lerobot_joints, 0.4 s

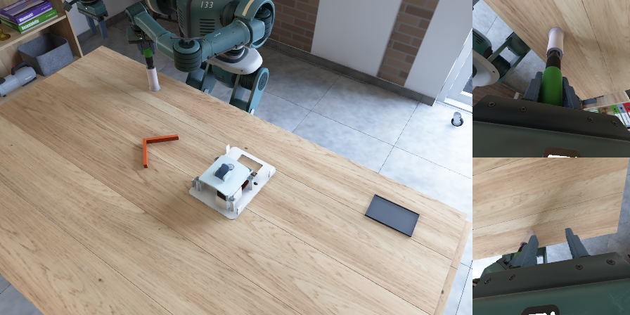R joints 140 74 -120 125 -68 98 49, 329 -310 266, 0 1 -100, 0 -100 -1, 53. L joints 91 -9 -86 99 -78 76 147, 224 -175 181, -26 -22 -94, 64 -77 0, 34. Torso joints 336. Base. Camera 1100 879 1027, -54 -38 -75, -58 82 0
{"right_j1.pos": 140.3, "right_j2.pos": 74.1, "right_j3.pos": -119.6, "right_j4.pos": 125.2, "right_j5.pos": -68.5, "right_j6.pos": 98.3, "right_j7.pos": 49.4, "right_grip.pos": 48, "left_j1.pos": 90.9, "left_j2.pos": -8.7, "left_j3.pos": -86.0, "left_j4.pos": 99.1, "left_j5.pos": -77.6, "left_j6.pos": 76.4, "left_j7.pos": 147.1, "left_grip.pos": 31, "t1.pos": 335.6, "forward.pos": 0.0, "left.pos": 0.0, "turn_left.pos": 0.0}

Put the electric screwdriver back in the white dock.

{"right_j1.pos": 140.3, "right_j2.pos": 74.1, "right_j3.pos": -119.6, "right_j4.pos": 125.2, "right_j5.pos": -68.5, "right_j6.pos": 98.3, "right_j7.pos": 49.5, "right_grip.pos": 48, "left_j1.pos": 90.0, "left_j2.pos": -8.7, "left_j3.pos": -87.4, "left_j4.pos": 99.3, "left_j5.pos": -78.7, "left_j6.pos": 75.3, "left_j7.pos": 147.0, "left_grip.pos": 0, "t1.pos": 335.8, "forward.pos": 0.0, "left.pos": 0.0, "turn_left.pos": 0.0}
